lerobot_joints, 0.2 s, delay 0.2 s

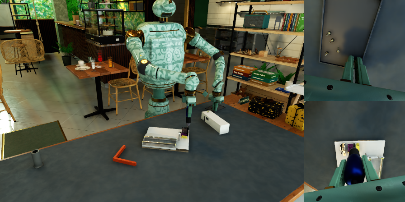R joints 66 16 -73 59 95 -101 10, 551 -138 940, 0 -1 -100, 88 -48 1, 35. L joints 41 52 -85 91 72 -67 -14, 344 313 777, 0 1 -100, 99 16 0, 6. Torso joints 443. Base. Camera 1427 -906 1505, -79 47 -39, 51 86 0
{"right_j1.pos": 66.3, "right_j2.pos": 16.2, "right_j3.pos": -73.5, "right_j4.pos": 58.9, "right_j5.pos": 94.9, "right_j6.pos": -100.8, "right_j7.pos": 10.5, "right_grip.pos": 31, "left_j1.pos": 41.4, "left_j2.pos": 52.2, "left_j3.pos": -84.5, "left_j4.pos": 91.4, "left_j5.pos": 72.2, "left_j6.pos": -67.1, "left_j7.pos": -13.7, "left_grip.pos": 6, "t1.pos": 442.5, "forward.pos": 0.0, "left.pos": 0.0, "turn_left.pos": 0.0}

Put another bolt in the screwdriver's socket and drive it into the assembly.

{"right_j1.pos": 65.8, "right_j2.pos": 16.0, "right_j3.pos": -73.5, "right_j4.pos": 58.3, "right_j5.pos": 94.2, "right_j6.pos": -100.1, "right_j7.pos": 9.9, "right_grip.pos": 22, "left_j1.pos": 41.4, "left_j2.pos": 52.1, "left_j3.pos": -84.6, "left_j4.pos": 91.4, "left_j5.pos": 72.2, "left_j6.pos": -67.1, "left_j7.pos": -13.6, "left_grip.pos": 6, "t1.pos": 442.3, "forward.pos": 0.0, "left.pos": 0.1, "turn_left.pos": 0.0}
